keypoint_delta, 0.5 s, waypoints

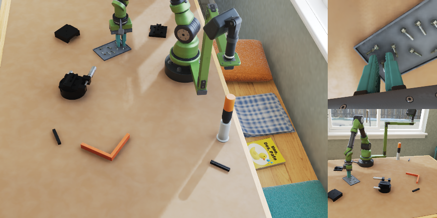R -139 1330 1771, -1 100 5, -96 0 -26, 14. Camera 1354, 3 70 71, 100 -4 0

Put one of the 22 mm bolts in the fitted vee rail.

R500509501487501496514500503
